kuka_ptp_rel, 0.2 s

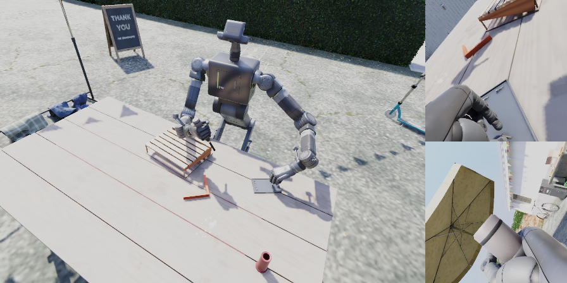R joints 35 0 -24 82 124 -47 17, 493 91 327, -42 75 51, 90 43 11, 0, tips 36 63 103, 20 35 71, 6 34 71, -9 29 67, -21 28 66. L joints 21 59 -11 75 99 -77 -71, 434 450 32, -1 -8 -100, -51 86 -7, 2, tips 15 -34 124, 16 -59 125, 6 -44 75, -10 -40 66, -22 -39 60. Torso joints 269. Base. Camera 1292 431 948, -70 -29 -65, -42 90 5

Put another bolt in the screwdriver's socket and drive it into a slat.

R: PTP_REL {A1 0.08, A2 0.04, A3 -0.04, A4 0.14, A5 -0.04, A6 0.11, A7 0.16}
L: PTP_REL {A1 -8.55, A2 4.19, A3 2.37, A4 8.61, A5 -3.00, A6 12.71, A7 17.43}
L: GRIP(2.6)
SET_torso({t1 -0.8})
